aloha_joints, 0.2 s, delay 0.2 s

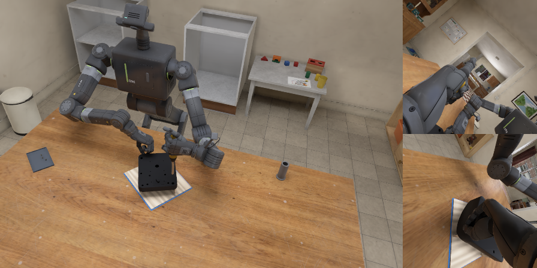R joints 59 10 -74 102 66 -65 -37, 343 140 75, 24 11 -97, -41 91 0, 0, tips 18 37 123, 17 52 124, 6 44 73, -10 41 65, -21 39 58. L joints 40 28 14 75 126 -100 27, 446 283 348, -56 -82 13, -82 53 -21, 0, tips 68 -94 79, 21 -34 68, 6 -30 60, -11 -25 55, -29 -43 71. Torso joints 264. Base. Camera 1317 625 1126, -75 -17 -65, -27 96 7
[0.707, 0.497, 0.252, 1.303, 2.192, -1.754, 0.466, 0.00, 0.068, -0.094, 0.079, 0.021, -0.034, 0.068, 0.006, -0.030, 0.060, -0.011, -0.025, 0.055, -0.029, -0.043, 0.071, 1.038, 0.179, -1.294, 1.787, 1.160, -1.142, -0.643, 0.00, 0.018, 0.037, 0.123, 0.017, 0.052, 0.124, 0.006, 0.044, 0.073, -0.010, 0.041, 0.065, -0.021, 0.039, 0.058, 0.264, 0.000, 0.000, 0.000]

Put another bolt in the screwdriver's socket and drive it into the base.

[0.708, 0.498, 0.251, 1.307, 2.190, -1.754, 0.465, 0.01, 0.064, -0.096, 0.079, 0.022, -0.035, 0.063, 0.005, -0.033, 0.058, -0.011, -0.028, 0.051, -0.029, -0.043, 0.070, 1.047, 0.200, -1.285, 1.869, 1.140, -1.168, -0.579, 0.05, 0.015, 0.033, 0.124, 0.015, 0.061, 0.125, 0.006, 0.044, 0.073, -0.010, 0.041, 0.065, -0.021, 0.039, 0.059, 0.264, 0.000, 0.000, 0.000]
